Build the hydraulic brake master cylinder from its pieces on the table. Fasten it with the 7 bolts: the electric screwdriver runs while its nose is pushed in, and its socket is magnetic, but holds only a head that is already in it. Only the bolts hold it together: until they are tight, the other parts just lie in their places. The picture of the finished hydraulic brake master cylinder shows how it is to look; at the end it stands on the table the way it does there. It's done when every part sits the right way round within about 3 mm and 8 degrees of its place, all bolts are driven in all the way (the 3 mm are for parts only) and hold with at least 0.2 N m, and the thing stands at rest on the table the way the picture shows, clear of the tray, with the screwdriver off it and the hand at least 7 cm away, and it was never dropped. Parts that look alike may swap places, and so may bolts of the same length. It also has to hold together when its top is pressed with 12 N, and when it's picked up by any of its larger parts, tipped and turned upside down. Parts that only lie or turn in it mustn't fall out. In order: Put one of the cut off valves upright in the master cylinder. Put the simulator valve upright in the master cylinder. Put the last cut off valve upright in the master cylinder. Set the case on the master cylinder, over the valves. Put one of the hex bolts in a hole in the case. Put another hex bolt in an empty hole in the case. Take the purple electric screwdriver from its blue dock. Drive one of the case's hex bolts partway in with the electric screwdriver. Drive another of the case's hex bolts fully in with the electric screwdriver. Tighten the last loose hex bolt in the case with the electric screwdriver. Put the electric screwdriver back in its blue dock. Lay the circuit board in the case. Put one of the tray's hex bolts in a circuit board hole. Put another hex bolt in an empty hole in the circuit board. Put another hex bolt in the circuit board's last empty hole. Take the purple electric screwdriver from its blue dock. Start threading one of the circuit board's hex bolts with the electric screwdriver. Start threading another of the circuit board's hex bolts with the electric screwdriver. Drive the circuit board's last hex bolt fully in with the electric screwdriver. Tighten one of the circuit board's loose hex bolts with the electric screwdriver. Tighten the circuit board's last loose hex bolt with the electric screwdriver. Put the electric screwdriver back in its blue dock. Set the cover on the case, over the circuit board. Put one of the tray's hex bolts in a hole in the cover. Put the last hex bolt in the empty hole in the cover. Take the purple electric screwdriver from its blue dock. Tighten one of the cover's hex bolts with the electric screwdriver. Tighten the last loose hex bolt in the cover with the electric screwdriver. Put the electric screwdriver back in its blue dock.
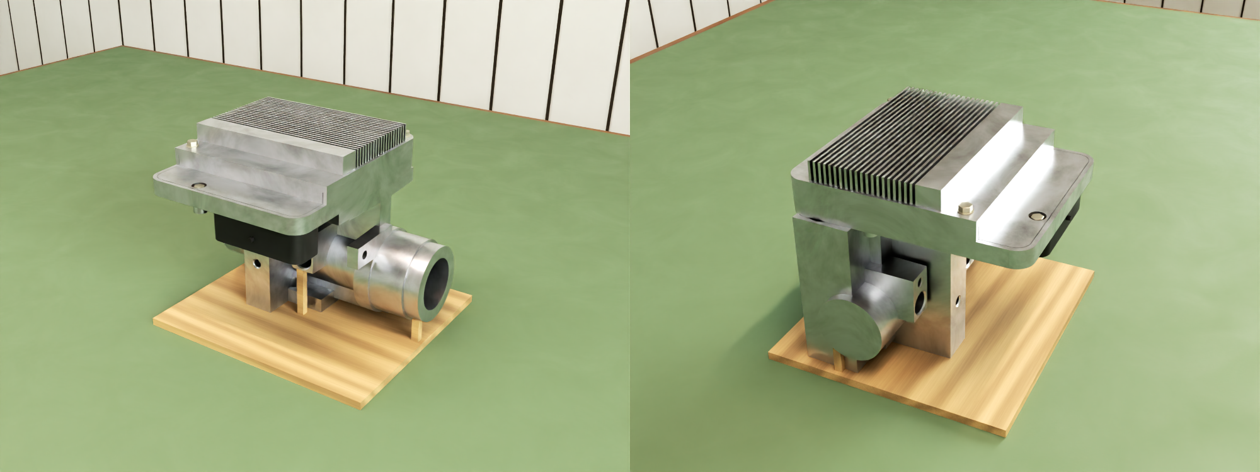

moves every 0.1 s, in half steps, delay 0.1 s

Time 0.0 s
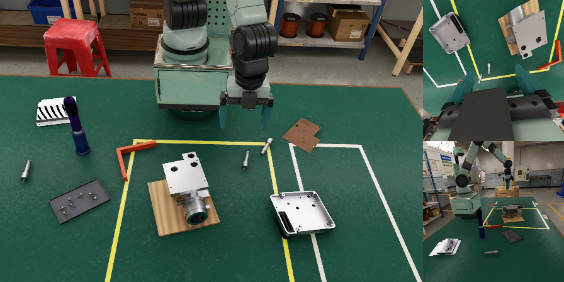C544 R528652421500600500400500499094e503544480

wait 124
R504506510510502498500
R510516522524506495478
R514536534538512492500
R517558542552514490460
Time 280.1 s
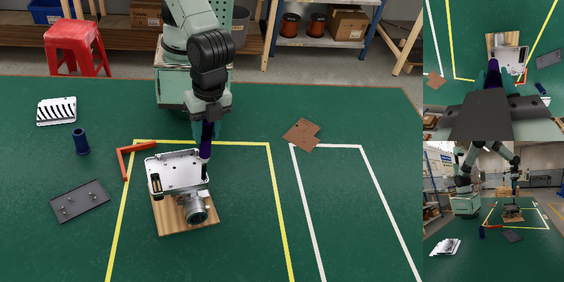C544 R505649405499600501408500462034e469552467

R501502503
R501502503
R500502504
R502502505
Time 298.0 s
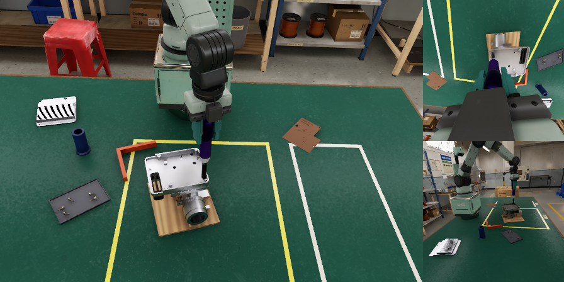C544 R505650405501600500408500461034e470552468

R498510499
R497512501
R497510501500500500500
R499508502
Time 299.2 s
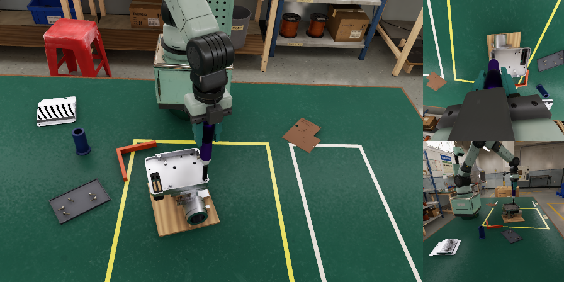C544 R505651405501600499408501461034e470552467

hold
hold
hold
hold
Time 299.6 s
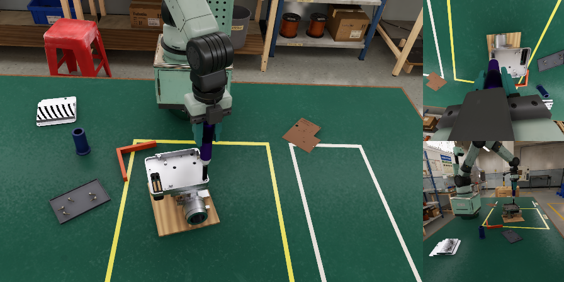C544 R505651405501600499408501461034e470552467

hold
hold
hold
hold
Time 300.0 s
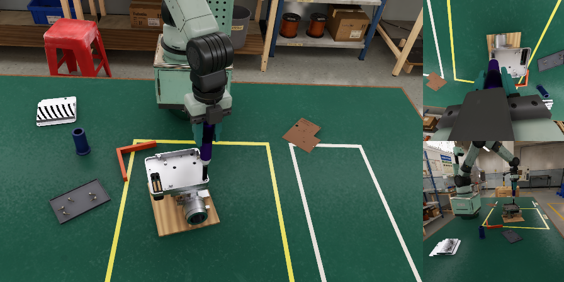C544 R505651405501600499408501461034e470552467

hold
hold
hold
hold
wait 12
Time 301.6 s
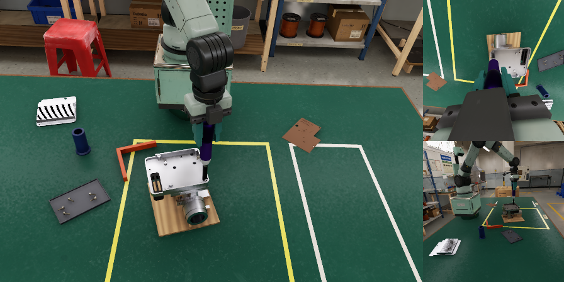C544 R505651405501600499408501461034e470552467

hold
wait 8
R499494502
R499478502e494496508
R497472516
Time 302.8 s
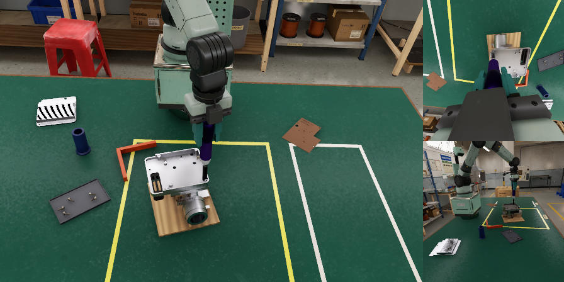C544 R505651405501600499408501461034e470552468

R496472535
R497482564
R496490587498500499500
R497500588
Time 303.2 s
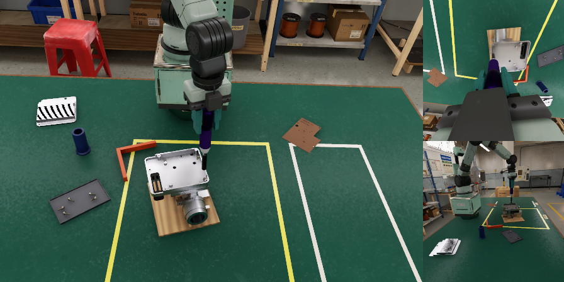C544 R505646413501600499408501461034e469547475

R497508568
R499512543
R499516517
R500512504
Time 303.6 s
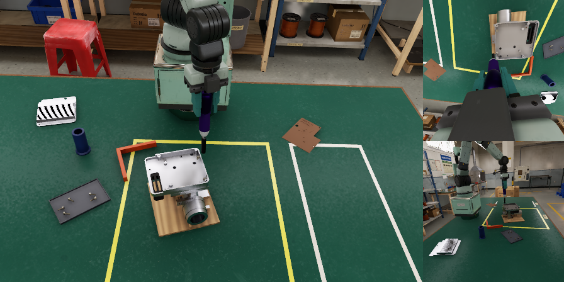C544 R504647428501600498408501461034e472540486

R500506500
hold
hold
hold
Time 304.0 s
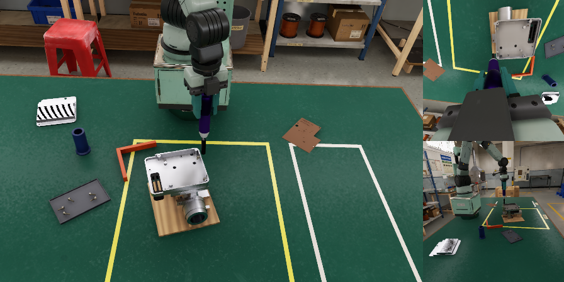C544 R504649428501600498408501461034e472541485

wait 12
R498498499
R496498500
R496498500
R496498498
R496498498
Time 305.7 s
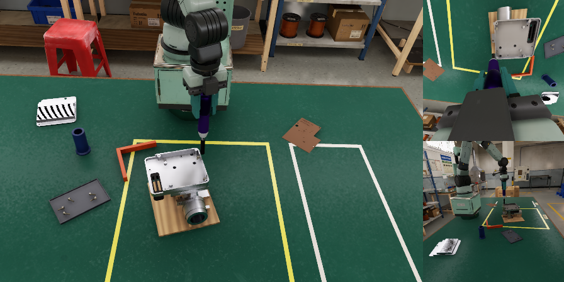C544 R503649428501600498408501461034e472541486

R496498500
R496498500
hold
hold
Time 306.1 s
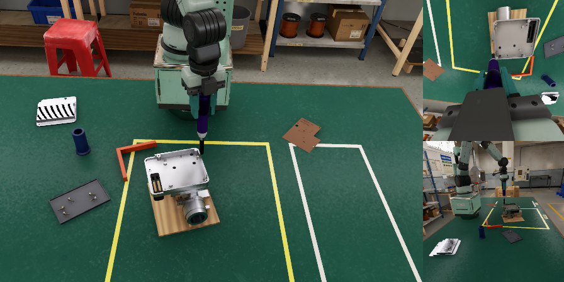C544 R503649428502600498408501461034e471541486

hold
hold
hold
hold
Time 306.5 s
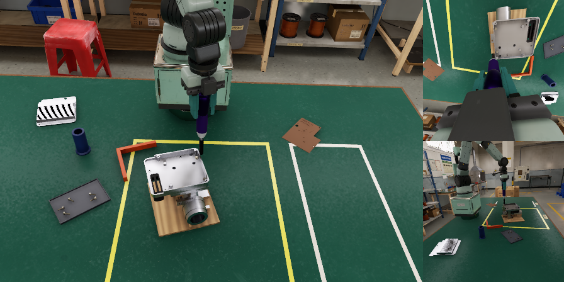C544 R502649428502600498408501461034e471541486

hold
hold
hold
hold
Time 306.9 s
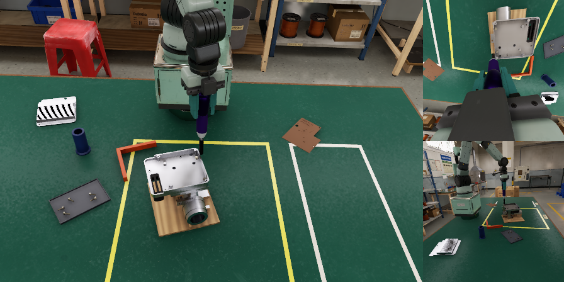C544 R502649428502600498408501461034e471541486

hold
hold
hold
hold
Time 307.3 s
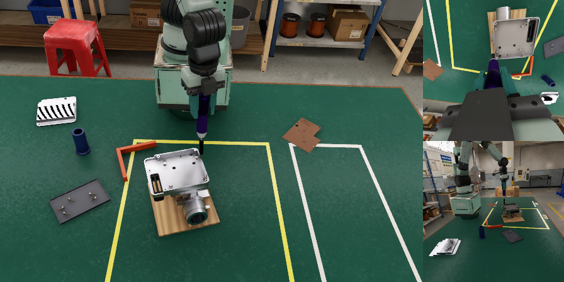C544 R502649428502600498408501461034e471541486

hold
hold
hold
hold
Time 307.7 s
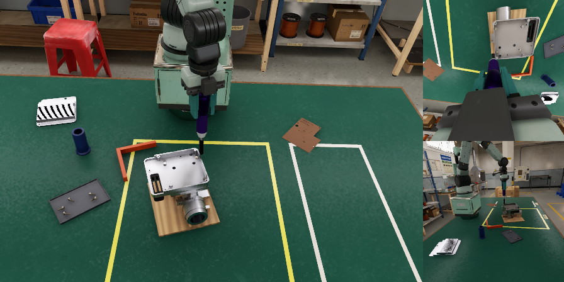C544 R502649428501600498408501461034e471541486

hold
hold
hold
hold
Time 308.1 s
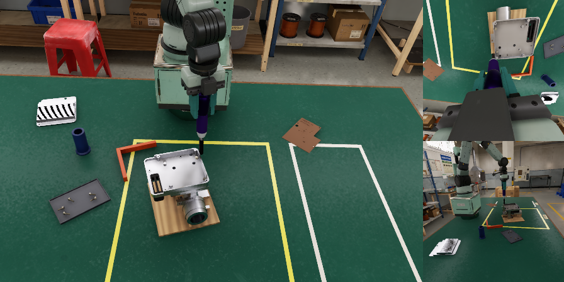C544 R502649428501600498408501461034e471541486

hold
hold
hold
hold
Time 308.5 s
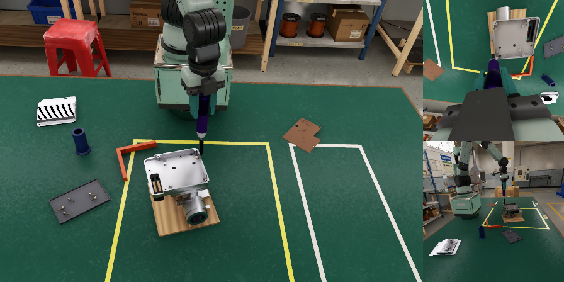C544 R502649428501600498408501461034e471541486

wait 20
R500496500
R503484499
R503474497
R490480487
R474494478
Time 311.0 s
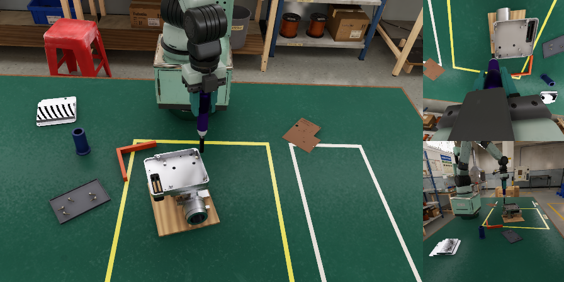C544 R503646428501600498408501461034e472540487

R478506480
R491516492e487510484
R499512497
R500504500
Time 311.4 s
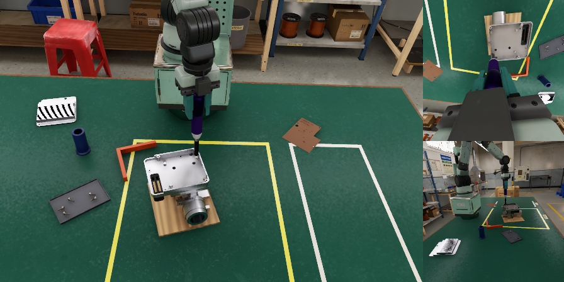C544 R499647424501600498408501461034e469541485

hold
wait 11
R502498501
hold
R503500503
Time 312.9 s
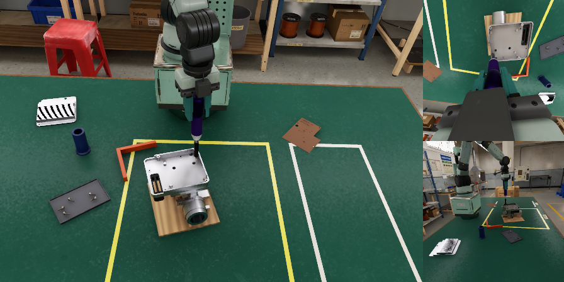C544 R499648424501600498408501461034e469542484

R503504503
R501506503
R499506502
R499506502
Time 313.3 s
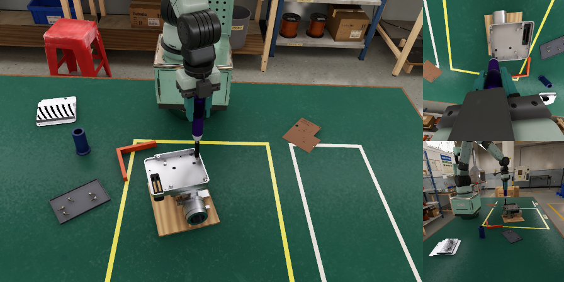C544 R500649425501600498408500461034e469542484

R499508502
hold
R500508504
R498510504
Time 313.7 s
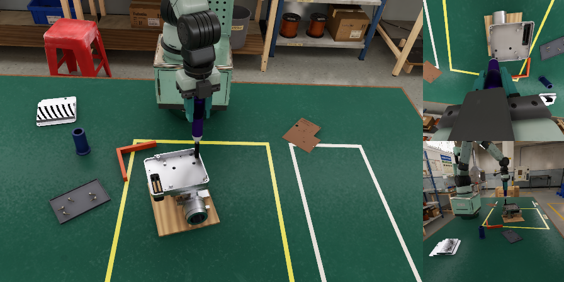C544 R500650425501600497408500461034e469542484

R498510504
R499510502
hold
R499506502
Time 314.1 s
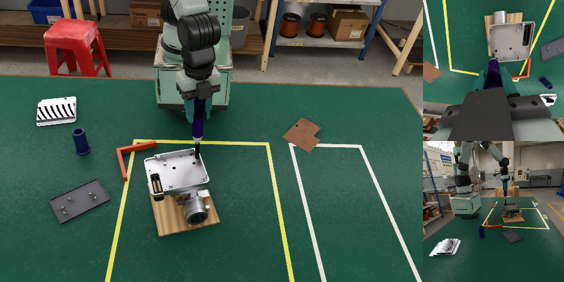C544 R500651425502600497408500461034e469542484

R499506502
hold
R499508502
hold
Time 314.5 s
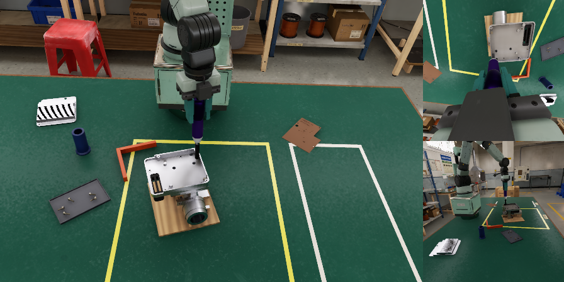C544 R500651425501600497408500461034e469542484

R499508502
hold
hold
R499508502
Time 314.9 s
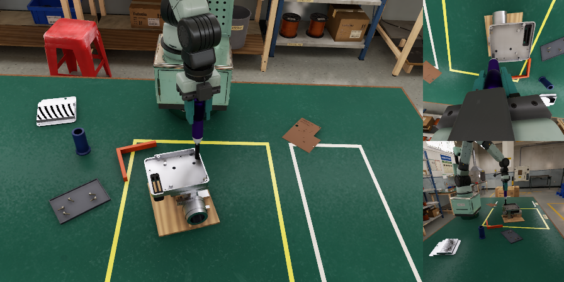C544 R500651425501600497408500461034e469542483

hold
hold
R498508504
hold
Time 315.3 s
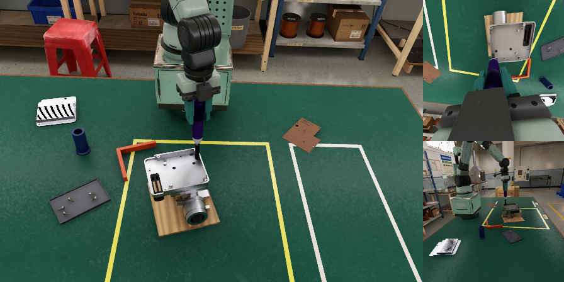C544 R500651425501600498408500461034e469542483

hold
R499508502
hold
R498508504
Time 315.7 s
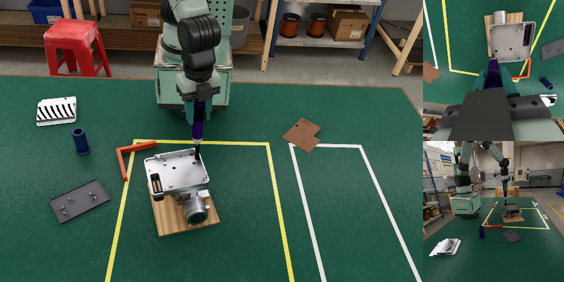C544 R500652425501600497408500461034e469542483

R498508504
hold
R498510504
hold
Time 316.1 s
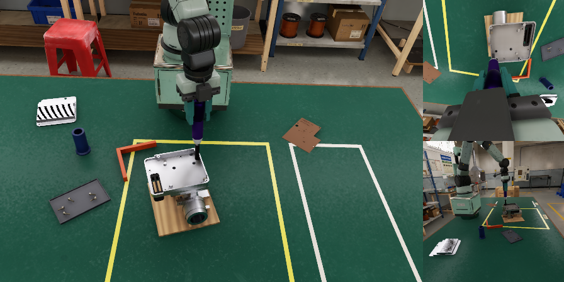C544 R500652425501600497408500461034e469542483

hold
R499508502
hold
hold
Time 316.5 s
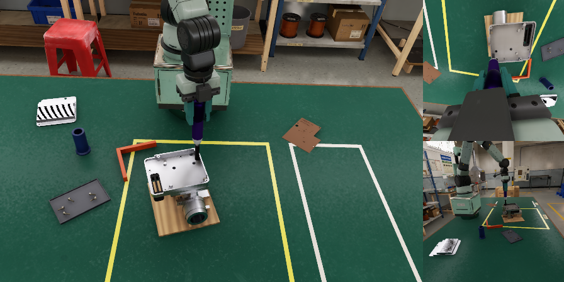C544 R500652425501600497408500461034e469543483

R498508504
hold
hold
hold
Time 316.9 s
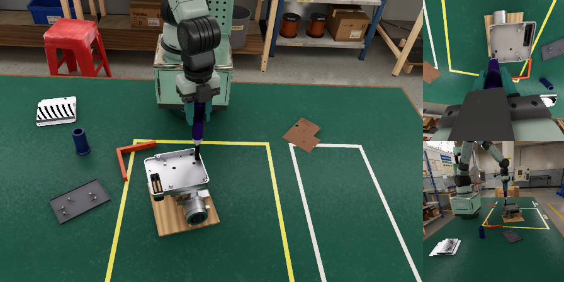C544 R500652425501600497408500461034e469543482

hold
hold
hold
hold
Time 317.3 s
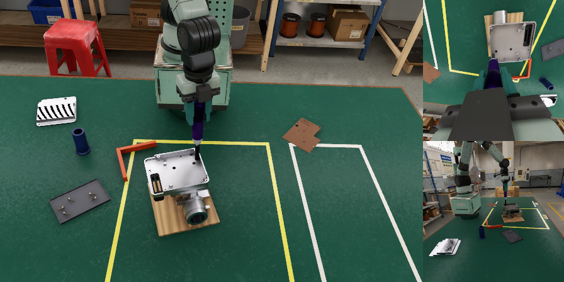C544 R500652425501600497408500461034e469543482

hold
hold
hold
hold
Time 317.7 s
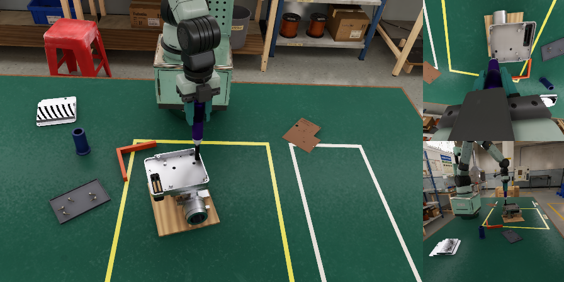C544 R500652425501600497408500461034e469543482

hold
hold
hold
hold
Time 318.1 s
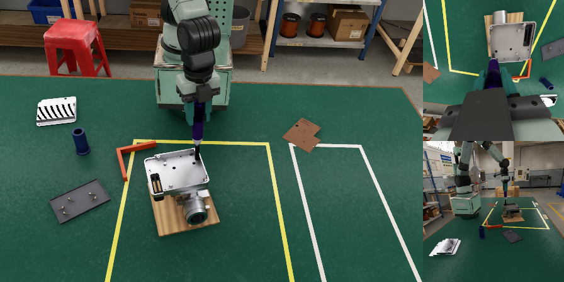C544 R500652425501600497408500461034e469543482

hold
hold
hold
hold
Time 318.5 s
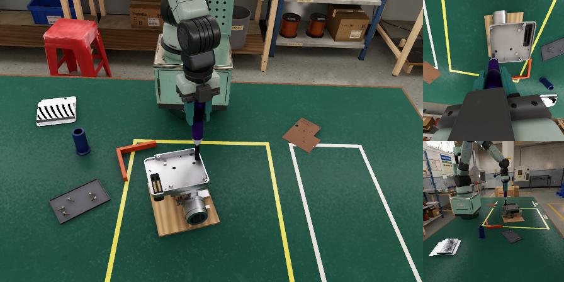C544 R500652425501600497408500461034e469543482

hold
hold
hold
hold
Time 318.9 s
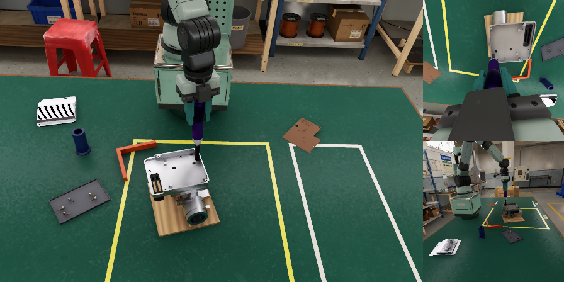C544 R500652425501600497408500461034e469543482

hold
hold
hold
hold
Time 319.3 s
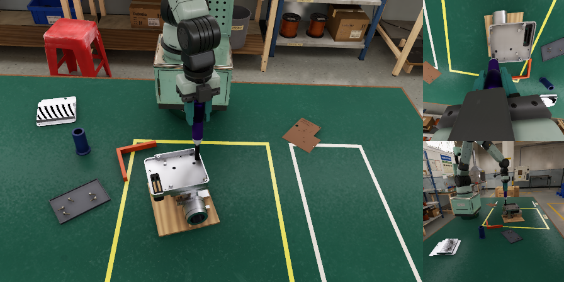C544 R500652425501600497408500461034e469543483

hold
hold
hold
hold
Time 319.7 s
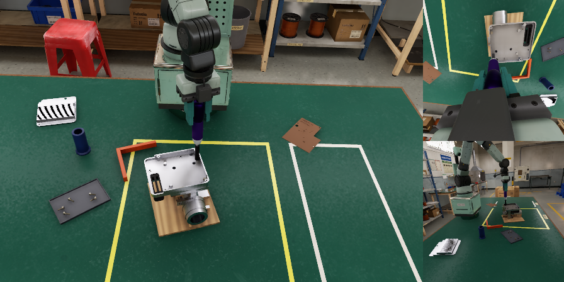C544 R500652425501600497408500461034e469543483

hold
hold
hold
R498506504
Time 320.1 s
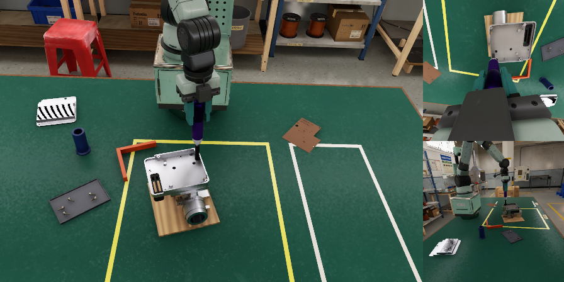C544 R500652425501600497408500461034e469543483

R498494504
R499478502
R503470493
R508466477
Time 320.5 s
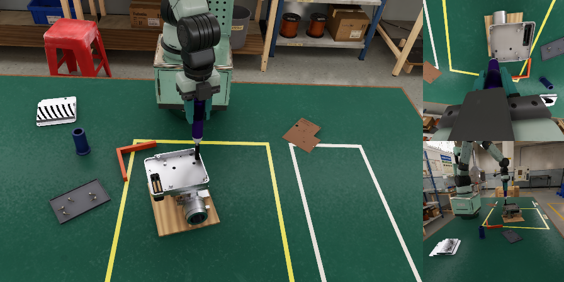C544 R500650425502600497408500461034e469542484

R516476448
R523488421
R520500422e494540432
R515508439500500500500
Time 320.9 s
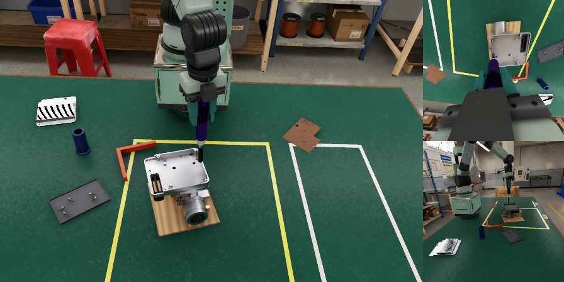C544 R503645414501600499408501461034e469545477

R509514463
R504516486
R499510497
R500502500
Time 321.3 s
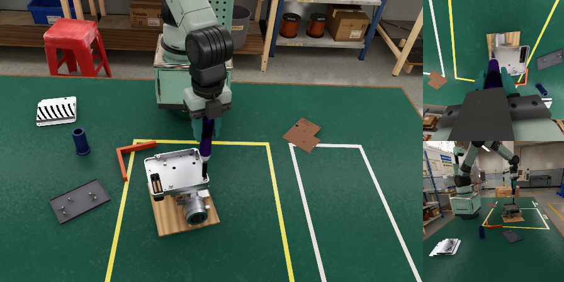C544 R505648405501600499408501461034e469551469

hold
hold
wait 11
R503500499
R503502499
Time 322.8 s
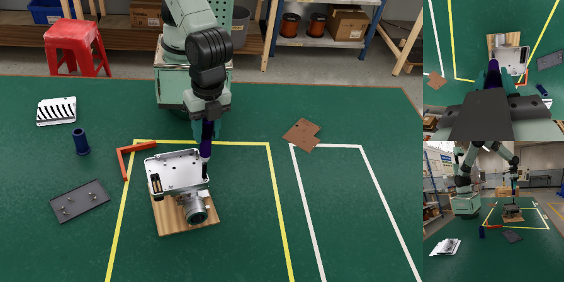C544 R505649405501600499408501461034e469551469

R502504501
R499506502
R499508502
R499508502
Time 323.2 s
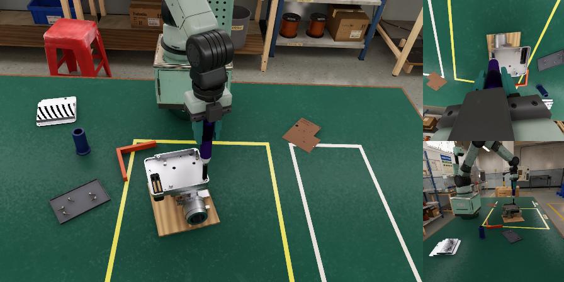C544 R505650405501600499408501461034e469552468

R499508502
R499508502
R498508504
R498506504502500501500
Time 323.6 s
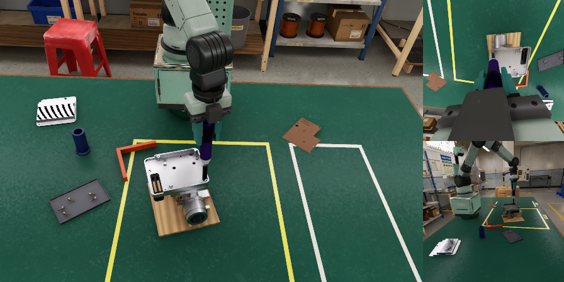C544 R505651406501600498408500461034e469552468

R499508502
hold
R499508502
hold
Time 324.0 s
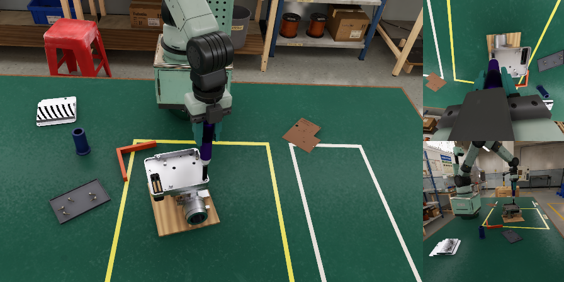C544 R505651406501600498408500461034e469552468

R499508502
hold
R497508501
hold
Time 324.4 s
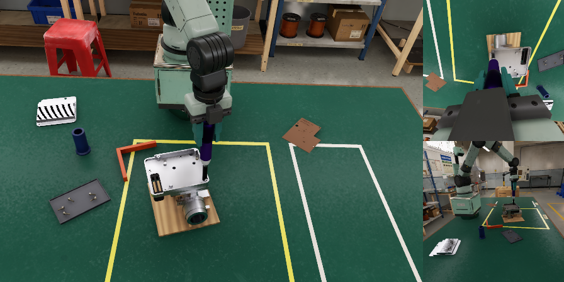C544 R505652405501600498408500461034e469552468

R499508502
R499508502
hold
hold
